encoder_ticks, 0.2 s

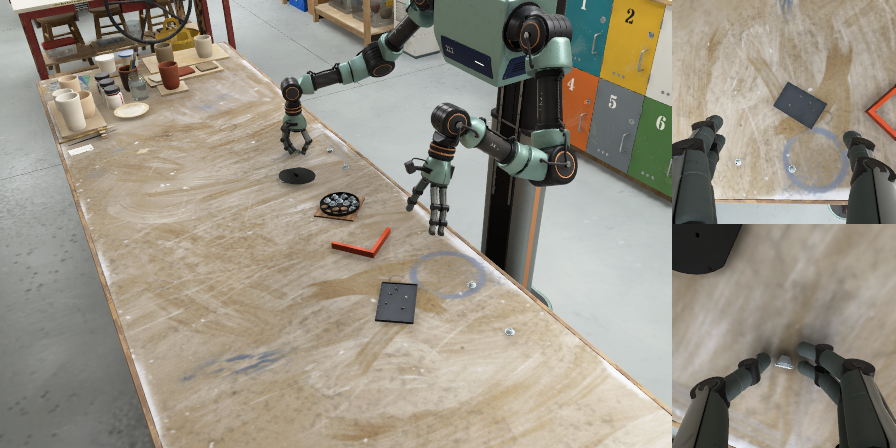R joints 13 38 62 37 -80 35, 447 -540 18, 0 0 -100, 62 -78 0, 29, tips 0 -23 146, 12 22 147, -12 22 147. L joints 12 30 120 25 -108 92, 503 358 257, 36 10 -93, -14 -98 -16, 126, tips 0 75 145, 12 -74 147, -12 -74 147. Torso joints 781. Base. Camera 1210 1394 1108, -35 -75 -57, -89 46 -6
2197,2477,2750,2473,1133,2441,29,0,-23,146,12,22,147,-12,22,147,2184,2394,3408,2337,824,3098,126,0,75,145,12,-74,147,-12,-74,147,781,0,0,2048

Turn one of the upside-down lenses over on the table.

2197,2477,2750,2473,1133,2441,19,0,-17,146,12,18,147,-12,18,147,2184,2394,3408,2337,824,3098,126,0,75,145,12,-74,147,-12,-74,147,781,0,0,2048
